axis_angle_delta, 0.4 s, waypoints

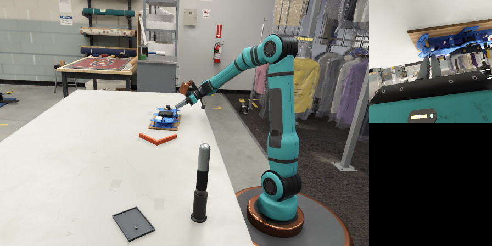R 474 -572 64, 84 0 -55, 1 100 0, 6. Base. Camera 689 991 534, -16 -93 -34, -99 15 5

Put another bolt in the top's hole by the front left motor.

position: 0.2 0.0 -0.1; rotation: -0.22 0.97 -0.10 0.2; gripper: 0.0
base: 0.0 0.0 0.0
